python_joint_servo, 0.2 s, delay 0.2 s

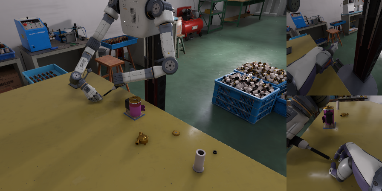R joints 39 10 -61 45 98 -68 -52, 438 16 3, -59 16 -79, 27 96 0, 4, tips 19 34 106, 18 61 107, 6 44 68, -10 42 60, -22 40 54. L joints 14 29 -50 92 86 -85 -62, 241 68 48, -54 -2 -84, 27 94 -20, 0, tips 66 -95 80, 22 -47 81, 5 -44 80, -12 -38 75, -29 -43 74. Torso joints 810. Base. Camera 1034 1086 712, -59 -63 -50, -73 69 -2
right.servo_j([0.677, 0.167, -1.072, 0.789, 1.708, -1.189, -0.905])
right.gripper.move(0.004)
right.move_thumb(0.019, 0.034, 0.106)
right.move_index(0.018, 0.061, 0.107)
right.move_middle(0.006, 0.044, 0.068)
right.move_ring(-0.010, 0.042, 0.060)
right.move_little(-0.022, 0.040, 0.054)
left.servo_j([0.242, 0.504, -0.874, 1.603, 1.505, -1.492, -1.090])
left.gripper.move(0.000)
left.move_thumb(0.066, -0.095, 0.080)
left.move_index(0.022, -0.047, 0.081)
left.move_middle(0.005, -0.044, 0.080)
left.move_ring(-0.012, -0.038, 0.075)
left.move_little(-0.029, -0.043, 0.074)
torso.move(0.810)
base.move(0.000, 0.000, 0.000)

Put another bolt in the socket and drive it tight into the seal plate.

right.servo_j([0.677, 0.168, -1.073, 0.792, 1.707, -1.188, -0.903])
right.gripper.move(0.005)
right.move_thumb(0.017, 0.033, 0.106)
right.move_index(0.017, 0.061, 0.108)
right.move_middle(0.006, 0.044, 0.073)
right.move_ring(-0.010, 0.041, 0.064)
right.move_little(-0.021, 0.039, 0.058)
left.servo_j([0.235, 0.514, -0.872, 1.626, 1.502, -1.487, -1.082])
left.move_thumb(0.064, -0.095, 0.080)
left.move_index(0.022, -0.047, 0.077)
left.move_middle(0.005, -0.045, 0.076)
left.move_ring(-0.012, -0.038, 0.071)
